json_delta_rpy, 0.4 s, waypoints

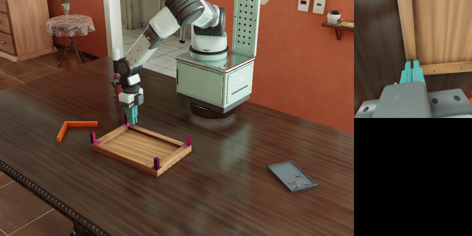R 367 -116 53, 0 0 -100, 98 18 0, 5. Camera 1365 983 815, -67 -58 -46, -65 76 0

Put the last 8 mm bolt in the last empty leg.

{"arm": {"position": {"x": -19.6, "y": -0.9, "z": -0.3}, "rotation": {"roll": 0.0, "pitch": 0.5, "yaw": -5.1}, "grip": 0.06}}
